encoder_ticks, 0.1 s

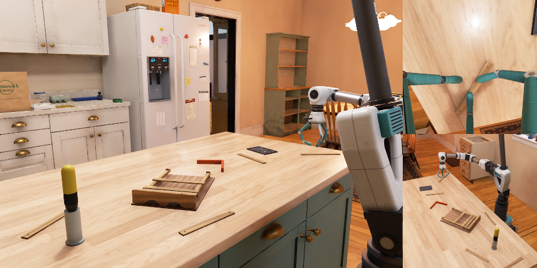R joints 95 85 -72 76 -93 97 -144, 516 -615 34, 0 0 -100, 69 -72 0, 36, tips 0 -25 167, 21 12 167, -21 12 168. Torso joints 165. Base. Camera -176 916 446, 69 -69 -20, -71 -70 -1
3128,3017,1225,2909,988,3155,415,36,0,-25,167,21,12,167,-21,12,168,165,0,0,2048

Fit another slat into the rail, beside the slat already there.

3102,3021,1217,2841,988,3112,340,37,0,-25,167,21,12,167,-21,13,168,165,0,0,2048
